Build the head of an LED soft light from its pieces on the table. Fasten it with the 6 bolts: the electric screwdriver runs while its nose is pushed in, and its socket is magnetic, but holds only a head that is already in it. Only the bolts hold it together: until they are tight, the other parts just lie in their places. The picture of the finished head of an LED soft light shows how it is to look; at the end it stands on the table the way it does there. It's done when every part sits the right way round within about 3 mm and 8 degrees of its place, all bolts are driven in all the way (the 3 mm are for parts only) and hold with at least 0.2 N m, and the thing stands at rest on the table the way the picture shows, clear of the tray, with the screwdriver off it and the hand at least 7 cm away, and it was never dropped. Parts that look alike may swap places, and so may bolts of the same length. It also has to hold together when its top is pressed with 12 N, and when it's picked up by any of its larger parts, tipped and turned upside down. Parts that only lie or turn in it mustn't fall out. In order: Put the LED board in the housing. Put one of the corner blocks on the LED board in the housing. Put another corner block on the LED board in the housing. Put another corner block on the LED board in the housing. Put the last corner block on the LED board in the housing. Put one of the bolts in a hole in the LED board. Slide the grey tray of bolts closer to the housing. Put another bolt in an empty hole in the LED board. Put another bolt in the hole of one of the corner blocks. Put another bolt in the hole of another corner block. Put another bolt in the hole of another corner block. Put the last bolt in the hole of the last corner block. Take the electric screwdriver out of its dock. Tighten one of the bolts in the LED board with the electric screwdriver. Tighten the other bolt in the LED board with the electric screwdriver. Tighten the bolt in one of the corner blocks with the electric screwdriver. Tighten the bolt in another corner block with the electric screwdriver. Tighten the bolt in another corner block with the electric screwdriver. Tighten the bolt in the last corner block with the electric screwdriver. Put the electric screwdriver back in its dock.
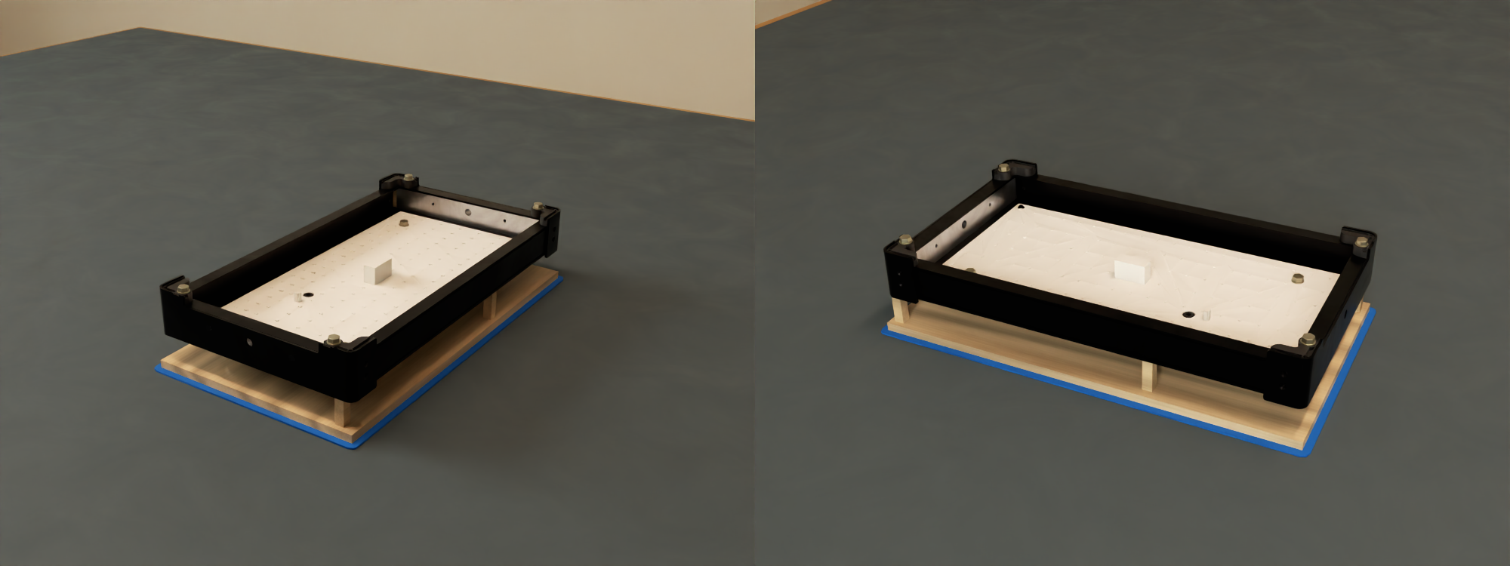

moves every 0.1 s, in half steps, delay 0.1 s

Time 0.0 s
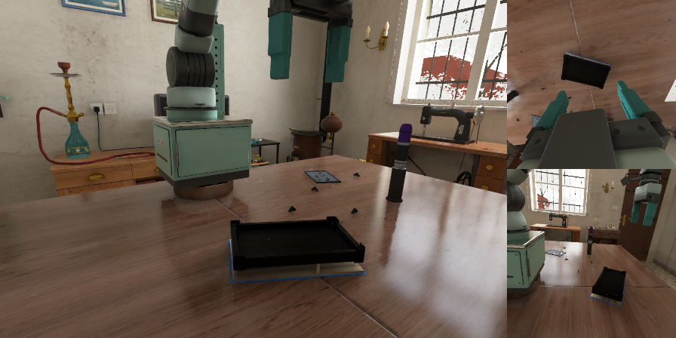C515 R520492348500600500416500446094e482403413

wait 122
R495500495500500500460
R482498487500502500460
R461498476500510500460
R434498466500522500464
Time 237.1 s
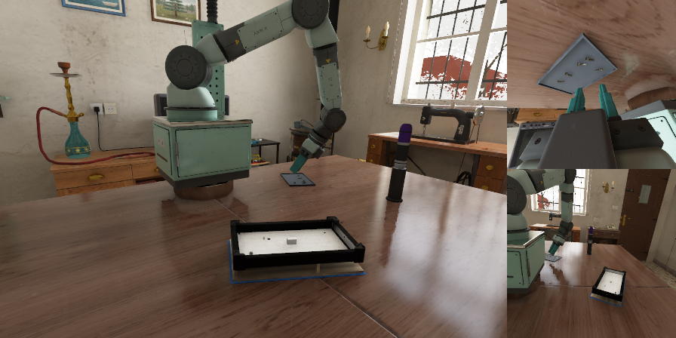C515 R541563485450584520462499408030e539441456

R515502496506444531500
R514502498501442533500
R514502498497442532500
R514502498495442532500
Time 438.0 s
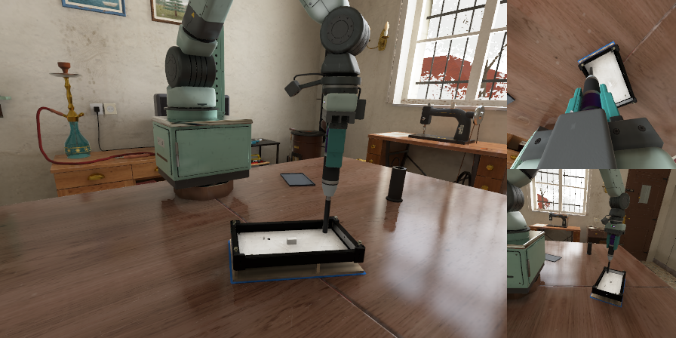C515 R541530377500600500482500402032e495412408

hold
R500508500
hold
hold
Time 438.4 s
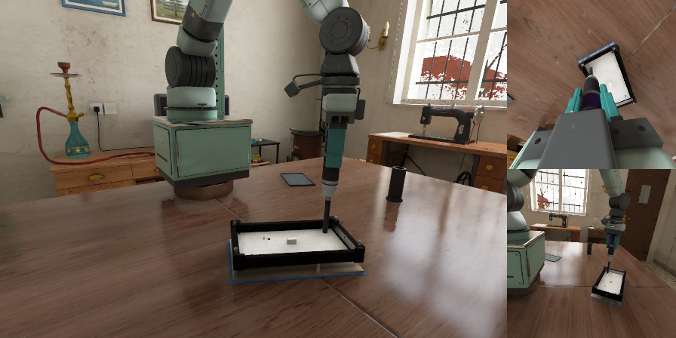C515 R541530377500600500483500401032e495412408

hold
hold
hold
hold
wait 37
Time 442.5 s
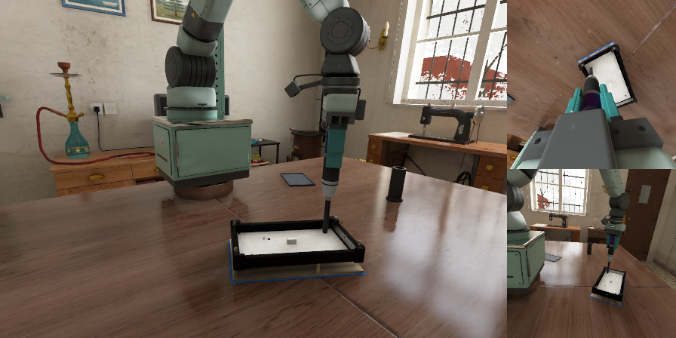C515 R541530377500600500482500402032e495412408

hold
hold
R498502500
R498496500
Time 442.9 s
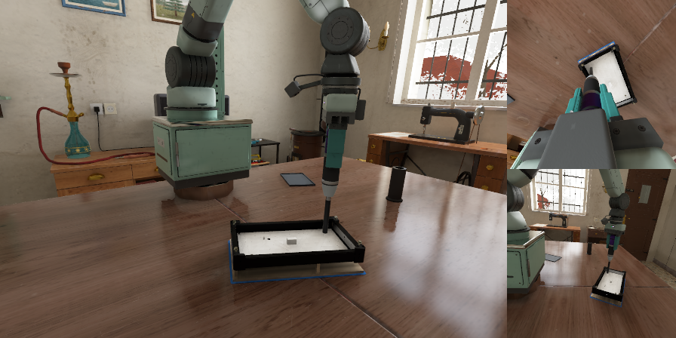C515 R541530377500600500482500402032e495412408

R500486500
R500478500
R500470500
R502468498
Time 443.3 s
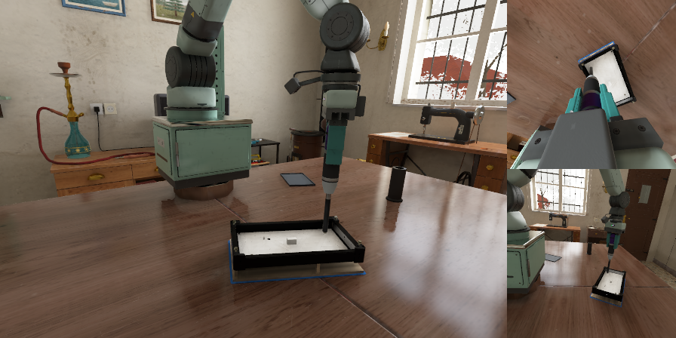C515 R541527377500600500482500402032e494410409

R502468500
R504468501
R515468506
R529472512
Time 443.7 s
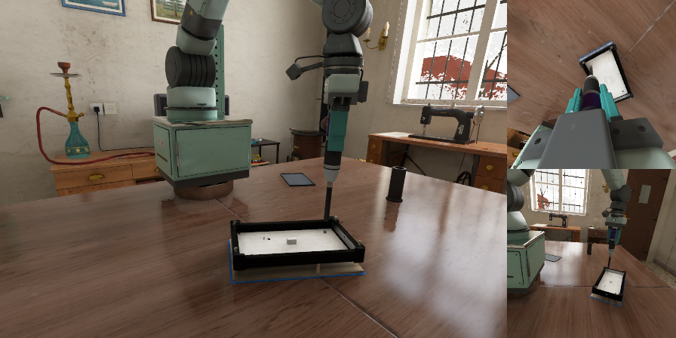C515 R541521377500600500482500402032e492408412

R538480516
R540492516
R527502512
R513508506
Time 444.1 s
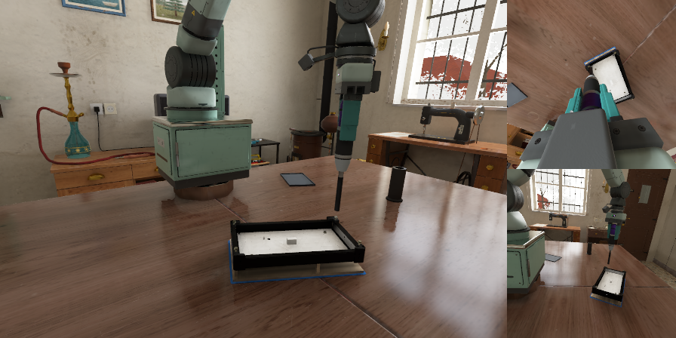C515 R548517380499600500482500402032e494408414

hold
R500502500
hold
hold
hold
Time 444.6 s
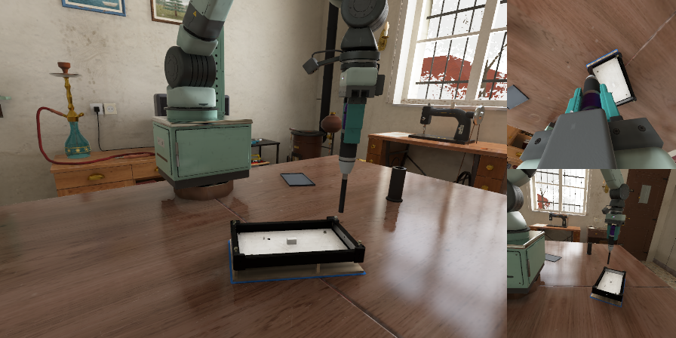C515 R550519381500600500482500402032e495409414

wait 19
R500500502
R498504502
R495506503
R493508503
R493506503
